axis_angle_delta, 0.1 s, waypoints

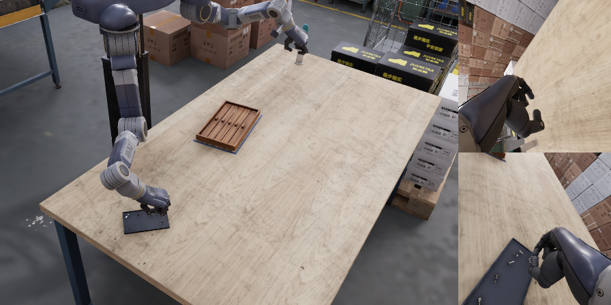R 413 -435 44, 2 2 -100, 62 78 3, 0, tips 18 39 106, 20 52 108, 6 45 66, -10 42 58, -22 41 53. L 416 496 279, -19 37 -91, -97 -24 11, 13, tips 18 -27 106, 17 -67 107, 7 -43 74, -10 -40 66, -21 -39 59. Base. Camera 1098 -1188 1115, -39 68 -62, 84 54 7

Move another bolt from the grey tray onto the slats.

right position: 2.0 5.1 1.0; rotation: 0.36 0.25 0.90 0.4; thumb: 0.0 0.2 -0.1; index: 0.1 -0.4 -0.2; middle: 0.0 0.0 0.0; ring: 0.0 0.0 0.0; little: 0.0 0.0 0.1
left position: 0.0 0.0 0.0; thumb: 0.0 0.0 0.1; index: 0.0 0.1 0.0; middle: 0.0 0.0 0.0; ring: 0.0 0.0 0.0; little: 0.0 0.0 0.0
base: 0.1 0.1 0.0
